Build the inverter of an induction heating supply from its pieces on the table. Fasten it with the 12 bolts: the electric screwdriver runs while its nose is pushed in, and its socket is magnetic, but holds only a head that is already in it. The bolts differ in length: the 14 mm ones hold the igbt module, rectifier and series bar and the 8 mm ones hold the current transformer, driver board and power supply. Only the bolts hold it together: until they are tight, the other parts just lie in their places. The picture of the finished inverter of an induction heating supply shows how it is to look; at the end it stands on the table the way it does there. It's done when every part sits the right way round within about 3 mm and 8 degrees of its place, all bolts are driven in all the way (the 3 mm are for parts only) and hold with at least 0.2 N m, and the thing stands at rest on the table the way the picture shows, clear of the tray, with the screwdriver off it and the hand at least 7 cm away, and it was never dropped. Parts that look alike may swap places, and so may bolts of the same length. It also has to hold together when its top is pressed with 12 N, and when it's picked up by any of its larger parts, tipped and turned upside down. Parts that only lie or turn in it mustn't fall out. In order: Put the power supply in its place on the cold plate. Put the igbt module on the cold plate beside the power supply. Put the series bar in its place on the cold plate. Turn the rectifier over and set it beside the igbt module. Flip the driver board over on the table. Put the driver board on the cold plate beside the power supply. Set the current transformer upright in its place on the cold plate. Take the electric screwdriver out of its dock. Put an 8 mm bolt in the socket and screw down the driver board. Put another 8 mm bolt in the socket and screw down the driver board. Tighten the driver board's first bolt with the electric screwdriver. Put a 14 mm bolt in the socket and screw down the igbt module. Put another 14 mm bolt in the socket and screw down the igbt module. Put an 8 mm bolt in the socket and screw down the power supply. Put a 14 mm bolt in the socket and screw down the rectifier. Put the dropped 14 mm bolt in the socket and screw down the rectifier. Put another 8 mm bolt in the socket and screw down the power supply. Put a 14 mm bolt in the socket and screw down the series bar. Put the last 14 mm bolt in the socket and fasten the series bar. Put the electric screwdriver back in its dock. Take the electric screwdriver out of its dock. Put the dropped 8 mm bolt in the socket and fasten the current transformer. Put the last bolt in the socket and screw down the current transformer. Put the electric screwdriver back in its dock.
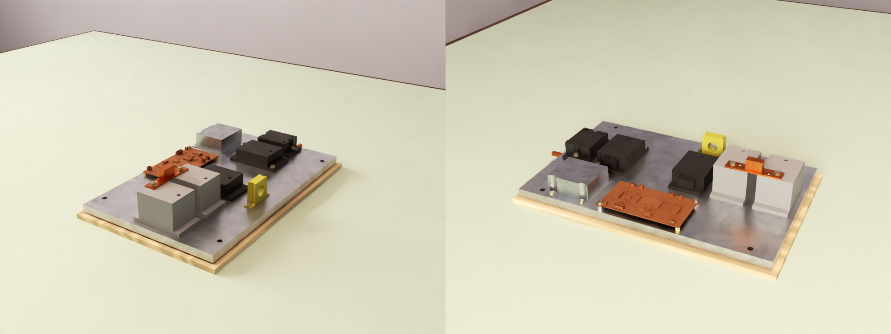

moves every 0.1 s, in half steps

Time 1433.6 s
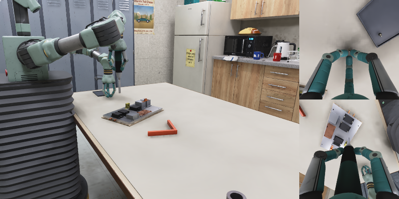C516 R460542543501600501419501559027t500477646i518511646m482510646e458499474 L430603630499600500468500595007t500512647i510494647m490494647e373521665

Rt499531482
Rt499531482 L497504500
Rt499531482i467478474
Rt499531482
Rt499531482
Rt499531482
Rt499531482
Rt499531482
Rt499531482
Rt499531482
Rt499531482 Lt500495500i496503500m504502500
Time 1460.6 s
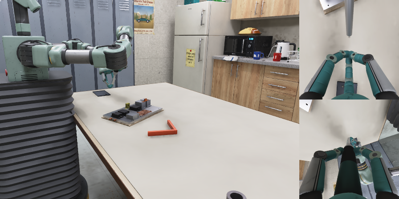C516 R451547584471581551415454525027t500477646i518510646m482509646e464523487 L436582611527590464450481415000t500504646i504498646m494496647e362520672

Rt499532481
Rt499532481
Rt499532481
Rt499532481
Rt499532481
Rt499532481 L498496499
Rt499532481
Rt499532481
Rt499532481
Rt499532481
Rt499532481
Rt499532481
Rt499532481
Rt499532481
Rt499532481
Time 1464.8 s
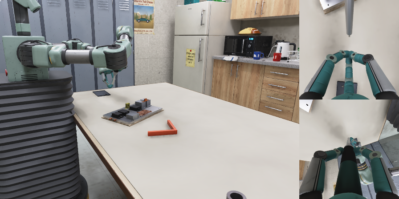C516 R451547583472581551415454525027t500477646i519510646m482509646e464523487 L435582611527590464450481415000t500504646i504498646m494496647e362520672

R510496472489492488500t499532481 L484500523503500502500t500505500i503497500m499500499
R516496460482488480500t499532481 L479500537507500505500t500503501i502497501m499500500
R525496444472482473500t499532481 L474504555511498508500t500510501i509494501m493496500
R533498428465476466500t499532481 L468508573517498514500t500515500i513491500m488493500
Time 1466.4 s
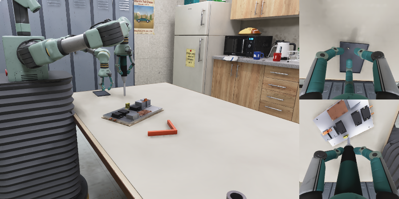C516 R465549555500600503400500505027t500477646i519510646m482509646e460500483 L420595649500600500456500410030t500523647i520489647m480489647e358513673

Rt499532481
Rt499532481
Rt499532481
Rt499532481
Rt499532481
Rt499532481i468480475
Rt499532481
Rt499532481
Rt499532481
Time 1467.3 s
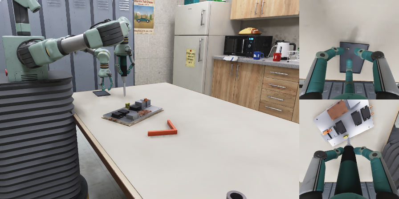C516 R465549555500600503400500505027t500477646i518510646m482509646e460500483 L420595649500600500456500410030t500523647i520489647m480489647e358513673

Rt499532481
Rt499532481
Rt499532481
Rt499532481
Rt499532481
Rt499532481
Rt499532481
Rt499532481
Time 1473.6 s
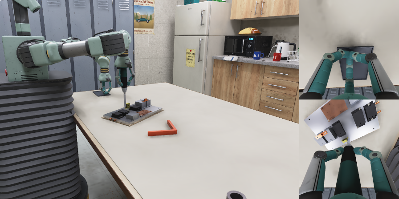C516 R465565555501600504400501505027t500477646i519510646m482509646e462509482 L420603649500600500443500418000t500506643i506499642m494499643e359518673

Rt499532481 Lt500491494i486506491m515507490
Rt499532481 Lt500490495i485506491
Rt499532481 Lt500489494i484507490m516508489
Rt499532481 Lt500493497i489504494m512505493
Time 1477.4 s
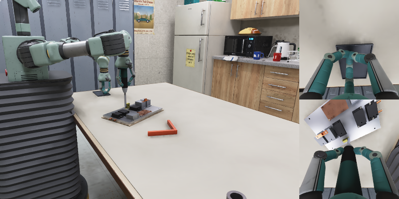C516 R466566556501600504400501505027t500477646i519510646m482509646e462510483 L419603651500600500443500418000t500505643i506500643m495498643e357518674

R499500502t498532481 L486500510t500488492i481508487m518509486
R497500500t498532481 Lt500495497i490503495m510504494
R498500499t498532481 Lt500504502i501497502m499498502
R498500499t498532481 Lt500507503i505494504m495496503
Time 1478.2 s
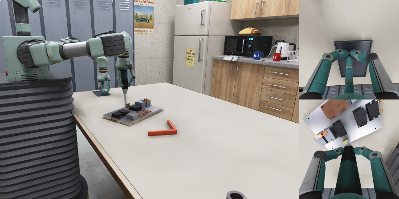C516 R466567556501600503400501505027t500477646i519510646m482509646e462510483 L417603652500600500443500418007t500512647i510495646m490495646e355517675

Rt498532481 L498460499i510494500
Rt498532481 L498458499i504498500
Rt498532481 L498464499
Rt498532481 Lt500501500i499501500
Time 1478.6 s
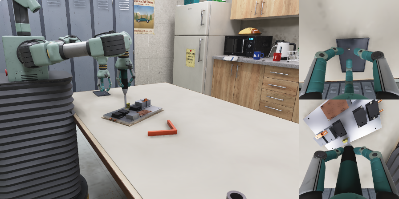C516 R466567556501600504400501505027t500477646i519510646m482509646e462510483 L417596652500600500443500418030t500522646i521488647m481489646e355514675

Rt498532481
Rt498532481
Rt498532481
Rt498532481
Rt498532481
Rt498532481
Rt498532481
Rt498532481
Rt498532481
Rt498532481
Rt498532481
Rt498532481
Rt498532481
Rt498532481
Rt498532481
Rt498532481
Rt498532481
Rt498532481
Rt498532481m534475470
Rt498532481
Rt498532481
Rt498532481
Rt498532481m535475469
Rt498532481
Rt498532481m534475470
Rt498532481
Rt498532481
Rt498532481
Rt498532481
Rt498532481
Rt498532481
Rt498532481
Rt498532481
Rt498532481
Rt498532481
Rt498532481
Rt498532481
Rt498532481
Rt498532481
Rt498532481
Rt498532481
Rt498532481
Rt498532481
Rt498532481
Rt498532481
Rt498532481
Rt498532481
Rt498532481
Rt498532481
Rt498532481
Rt498532481
Rt498532481
Rt498532481
Rt498532481
Rt498532481
Rt498532481
Rt498532481
Rt498532481
Rt498532481 L498496499500498500500t500494500i494504500m505503500
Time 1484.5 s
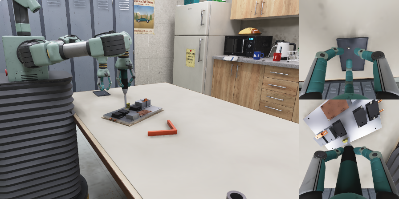C516 R466567556501600504400501505027t500477646i519510646m482509646e462510483 L417595652500600500443500418029t500523646i520488647m481489646e354513675

Rt498532481 L498496499500492500500i496502500m503502500
Rt498532481 L498496499500480500500t500493497i490506496m509505496
R497496498t498532481 L498498499500466500500t500486493i481511489m519511490e507500497
R498498499t498532481 L499498502500450500500t500480489i475515483m525514483
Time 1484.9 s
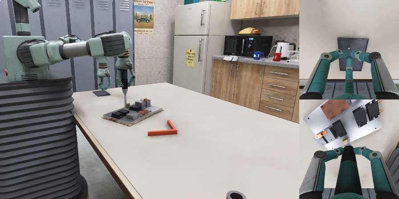C516 R466567556501600504400501505027t500477646i519510646m482509646e462510483 L417595652499600500453500412000t500510642i506497641m494497641e354513675

R498500499t498532481 L500498500500434500500t500485492i482511487m519511487
R498500499t498532481 L500500500500420500500t500489494i485508490m515508490
Rt498532481 L498500499502410501500
Rt498532481 L498500499502404501500
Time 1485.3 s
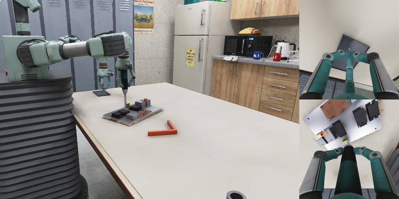C516 R466568556501600503400501505027t500477646i519510646m482509646e462511483 L418596652499600500488500401000t500508642i505498641m494498641e355514675

R497498500t498532481 L500500500500402500500t500489494m516508489
Rt498532481 L501500498501402498500t500488494i485508489
Rt498532481 L500500500501402498500i484508489
Rt498532481m535475469 L500500500500402500500
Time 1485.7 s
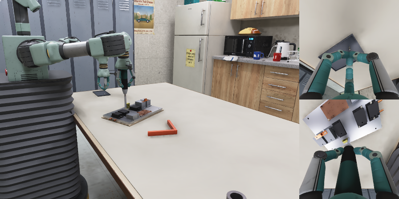C516 R466568556501600503400501505027t500477646i519510646m482509646e462511484 L418596652499600500547500412000t500508642i505498641m494498641e354516675

Rt498532481 L501498498500402500500t500488493m517508489
Rt498532481 L501498498500400500500
Rt498532481m534475470 L501500498500400500500t500487493i483509488m517509488
Rt498532481 L500500500500400500500
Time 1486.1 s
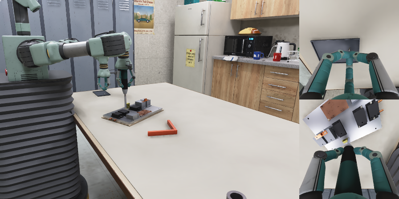C516 R466568556501600503400501505027t500477646i519510646m482509646e462511484 L418596652500600500582500443000t500508643i505498642m495498642e354519675

Rt498532481 L500500500500402500500
Rt498532481m535475469 L500500500500402500500t500487492m518509487
Rt498532481 L500498497500402500500
Rt498532481 L498500499500400500500
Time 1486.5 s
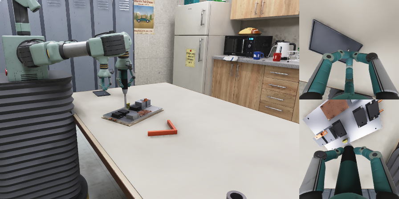C516 R466568556501600503400501505027t500477646i519510646m482509646e462511484 L418596652500600499600500493000t500508643i505498642m495498642e354522676

Rt498532481m534475470 L500498500500400500500
Rt498532481 L500500500500400500500
Rt498532481 L501500498500402500500
Rt498532481m535475469 L501500498500402500500
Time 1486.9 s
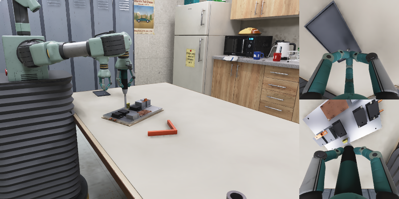C516 R466568556501600503400501505027t500477646i519510646m482509646e462511484 L419597652500600499589500546000t500508643i505498642m495498642e353525676

Rt498532481 L501500498502402501500
Rt498532481m534475470 L500500500502400501500
Rt498532481i468481476 L500500500500400500500
Rt498532481 L498500499500402500500
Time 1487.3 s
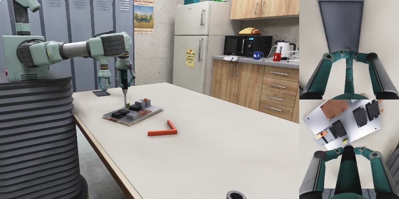C516 R466568556501600503400501505027t500477646i518510646m482509646e462511484 L419597652500600500546500589000t500508643i505498642m495498642e353528676

Rt498532481 L500498500500402500500
Rt498532481 L500498497500402500500
Rt498532481 L501498498500400500500
Rt498532481 L501500498500402500500
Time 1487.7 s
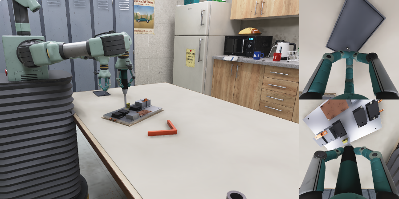C516 R466568556501600503400501505027t500477646i518510646m482509646e462511484 L419597652500600500494500600000t500508643i505498642m495498642e353532676

Rt498532481m534476470 L501500498500404500500
Rt498532481i469480476 L501500498500410500500
Rt498532481 L501500498500422500500
Rt498532481 L498498499500436500500
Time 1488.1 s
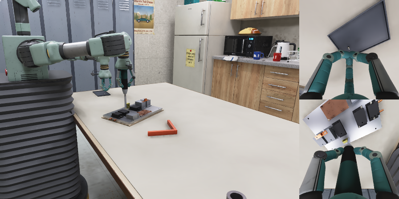C516 R466568556501600503400501505027t500477646i519510646m482510646e462511484 L420598652500600500448500586000t500508643i505498642m495498642e353535675

Rt498532481 L498498499500452500500
Rt498532481m535475469 L498498499500468500500
Rt498532481
Rt498532481m534475470
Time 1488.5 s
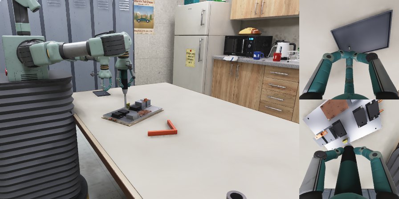C516 R466568556501600503400501505027t500477646i519510646m482509646e462511484 L420598652500600500434500575000t500508643i505498642m495498642e353537675

Rt498532481
Rt498532481
Rt498532481
Rt498532481
Rt498532481
Rt498532481
Rt498532481
Rt498532481
Rt498532481
Rt498532481
Rt498532481
Rt498532481
Rt498532481
Rt498532481
Rt498532481
Rt498532481
Rt498532481
Rt498532481
Rt498532481
Rt498532481
Rt498532481
Rt498532481
Rt498532481
Rt498532481
Rt498532481
Rt498532481
Rt498532481
Rt498532481
Rt498532481
Rt498532481
Rt498532481
Rt498532481
Rt498532481
Rt498532481
Rt498532481
Rt498532481
Rt498532481m535476470
Rt498532481
Rt498532481
Rt498532481
Rt498532481
Rt498532481
Rt498532481
R498500499t498532481 L498502499
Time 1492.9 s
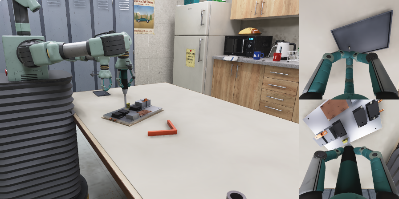C516 R466568556501600503400501505027t500477646i519510646m482510646e462511484 L420598652500600500434500575000t500508643i505498642m495498642e353537675

R498502499t498532481 L497508500
Rt498532481 L500516500502500501500
R498504499t498532481 L500520500
R498506499t498532481i468481476 L500522500
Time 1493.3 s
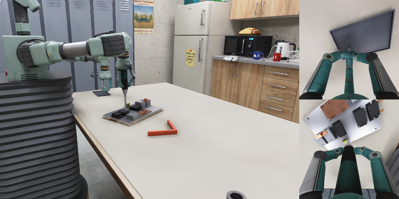C516 R466568556501600503400501505027t500477646i519510646m482510646e462511484 L420600652500600500434500575000t500508643i505498642m495498642e353538674

R498506499500500500500t498532481 L498520499
R497506498t498532481m534475470 L498516499
Rt498532481m534476471 L498510499
Rt498532481
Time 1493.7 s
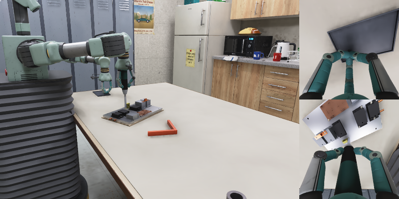C516 R466568556501600503400501505027t500477646i518510646m482510645e462511483 L420603652500600501434499575000t500508643i505498642m495498642e353540674

R498504499t498532481
Rt498532481
Rt498532481
Rt498532481
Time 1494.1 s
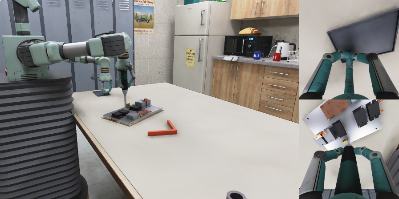C516 R466568556501600503400501505027t500477646i518510646m482510646e462511483 L420604652500600501434499575000t500508643i505498642m495498642e353540674

Rt498532481
Rt498532481 L498498499
Rt498532481
Rt498532481i469481476
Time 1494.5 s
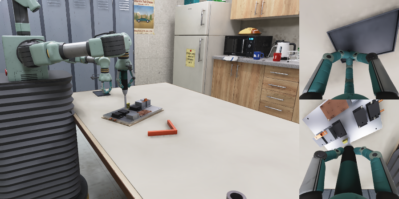C516 R466569556501600503400501505027t500477646i518510646m482510646e462511484 L420604652500600501434499575000t500508643i505498642m495498642e353540674

Rt498532481
Rt498532481
R498506499t498532481
R497520500t498532481
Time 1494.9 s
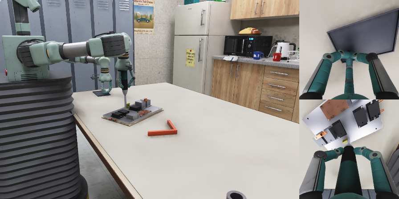C516 R466569556501600503400501505027t500477646i518510646m482510646e462511484 L420604652500600501434499575000t500508643i505498642m495498642e353540674

R497532500t498532481
R497540500t498532481
R497546498i463479471m535480472
R500546497
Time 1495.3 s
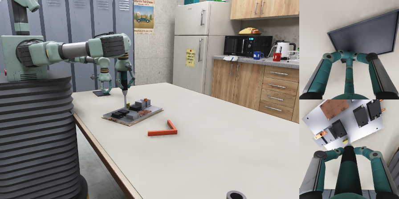C516 R465570556502600504400502505027t500478646i519510646m483510645e463512484 L420603652500600501434500575000t500508643i505498642m495498642e353540674

Ri463479471
R501546496
hold
hold
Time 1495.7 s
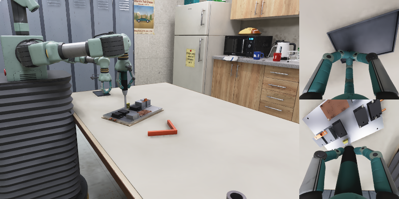C516 R466570557503600503400502505027t500478646i519511646m483511645e463512484 L420604652500600500434500575000t500508643i505498642m495498642e354540674

R499546494
hold
hold
hold
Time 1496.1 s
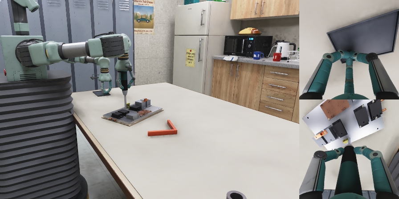C516 R466570557502600503400502505027t500478646i520510646m484512645e463512484 L420604652500600500434500575000t500508643i505498642m495498642e354540674

hold
hold
hold
hold
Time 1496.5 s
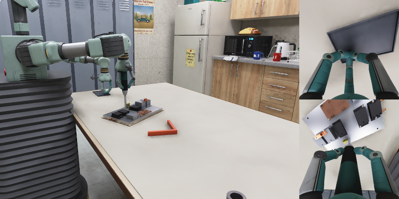C516 R466570557502600503400502505027t500478646i519510646m483511645e463512484 L420603652500600500434500575000t500508643i505498642m495498642e354540674

hold
hold
hold
hold
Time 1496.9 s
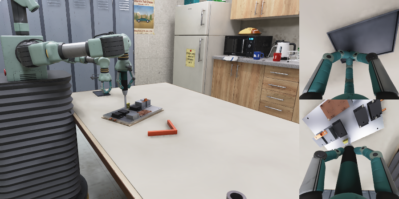C516 R466570557502600503400502505027t500478646i519510646m484511645e463512484 L420603652500600501434500575000t500508643i505498642m495498642e354540674

hold
hold
hold
hold
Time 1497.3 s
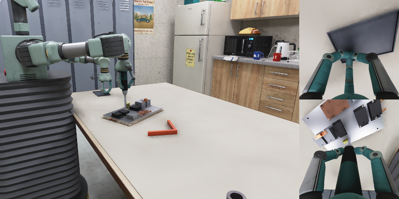C516 R466570557502600503400502505027t500478646i519510646m484511645e463512484 L420603652500600501434500575000t500508643i505498642m495498642e354540674

R499542494
R499532494 L501502498
R497516493 Lt500491495i487507492m513507492
R496492495 L501502498t500488493i483509489m517509489
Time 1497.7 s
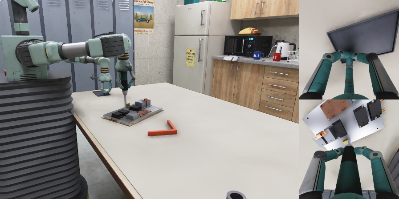C516 R466570557502600503400502505027t500478646i519510646m483511645e463512484 L420604652500600500434499575000t500508643i505498642m494498642e354540674

R496468495 Lt500487492i482509487m518509487
R496446495 Lt500486492i482510487
R495432494 Li482510486m519510486
R495432497
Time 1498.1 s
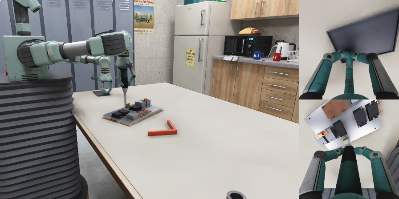C516 R466564556501600503400501505027t500478646i519510646m483511645e462509484 L420604652499600501434499575000t500508643i505498643m494498643e353540674

R497448498
R498468499 Lt500486491
L498498499i481510486
L498492499
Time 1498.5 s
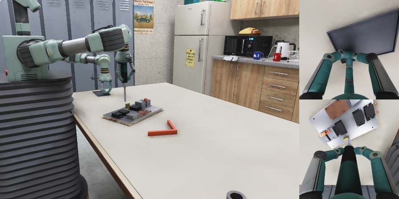C516 R466558556501600503400501505027t500478646i519510646m483511645e461505484 L420604652500600501434499575000t500508643i505498643m495498643e353540674

L498486499
L498476499
L498470499
L498472499
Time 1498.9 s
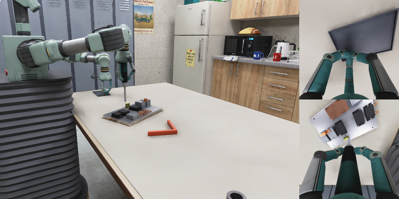C516 R466558556501600503400501505027t500478646i519510646m483511645e461505484 L420602652500600501434499575000t500508643i505498643m495498643e353539674

Rm535479471 L498478499
L498486499
hold
hold
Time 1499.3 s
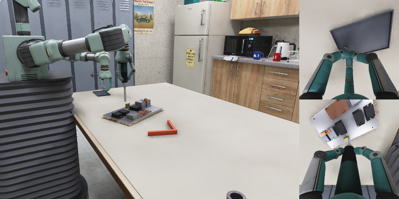C516 R466558556501600503400501505027t500478646i519510646m483512645e461505484 L420599652500600501434499575000t500508643i505498643m495498643e353537675

hold
hold
hold
hold
hold
hold
hold
hold
Rm535478471
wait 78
Rm535478470
hold
hold
hold
hold
hold
hold
hold
hold
hold
hold
hold
hold
hold
Rt500531482
hold
hold
hold
hold
hold
hold
hold
hold
hold
hold
hold
hold
hold
hold
hold
hold
hold
hold
hold
hold
hold
hold
L498496499501498498500t500490495i486507491m514507491
L498496499501494498500t500493496i490505494m510505494
L497496498500486500500t500492496i489505493m511505493
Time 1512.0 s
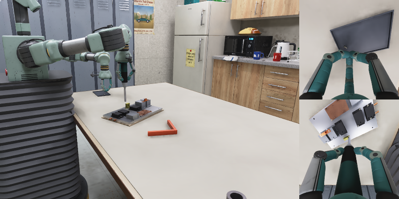C516 R466558556501600503400501505027t500478646i519510646m483511645e461505484 L420599652500600501432499574000t500508644i505498643m494498643e353537675

L495496497500476500500t500492496i489505494m511505494
L496496495500464500500i490505494m510505494
L496496495500450500500t500493496
L496494495500440500500t500504502i505497503m496496503
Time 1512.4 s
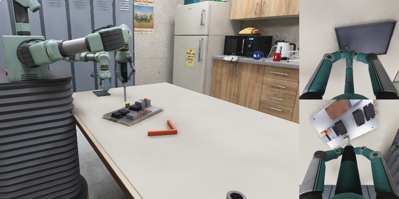C516 R466558556501600503400501505027t500478646i519510646m483511645e461505484 L420599652500600501421499562000t500508644i506497643m494498643e353538674

L495494494500434500500
L493494493500436500500t500503502m496497503
L495494494500442500500
L496494495500454500500
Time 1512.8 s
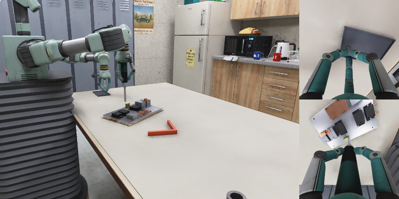C516 R466558556501600503400501505027t500478646i519510646m483511645e461505484 L419598651499600501404499528007t500512646i510495646m490494647e353541674

L498496496500466500500
L497498498500476500500
L497498498e503498500
hold
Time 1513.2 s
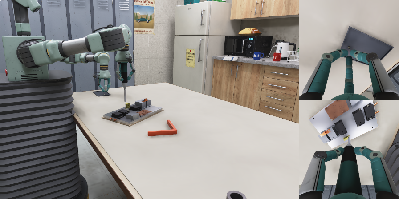C516 R466558556501600503400501505027t500478646i519510646m483511645e461505484 L419598651499600500401499515008t500512647i510495646m490494647e353542674

hold
hold
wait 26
L498500499501502498500
L498506499501506498500
